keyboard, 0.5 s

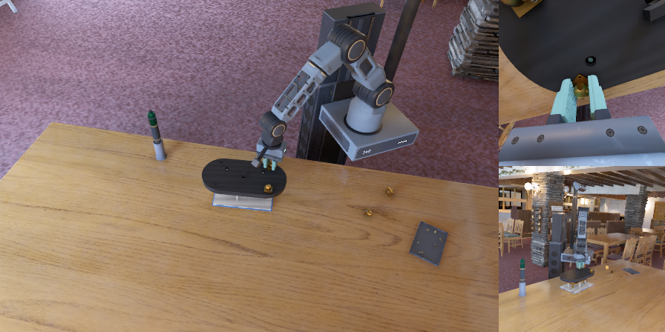R 90 967 911, 2 100 0, -92 2 39, 20. Base. Camera 1088, 1 73 68, 100 -1 0

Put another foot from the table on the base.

> d1 z14
